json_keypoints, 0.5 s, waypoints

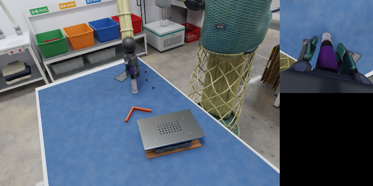R 538 -439 153, 0 0 -100, 3 -100 0, 60. Base. Camera 1325 321 831, -58 -53 -61, -62 78 -9
{"arm": {"points": [537.5, -439.4, 273.3, 536.8, -399.6, 153.2, 539.4, -479.1, 153.3]}, "base": [0.0, 0.0, 0.000]}

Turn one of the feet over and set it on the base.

{"arm": {"points": [537.9, -440.3, 417.0, 537.2, -400.7, 297.0, 539.8, -480.2, 297.1]}}
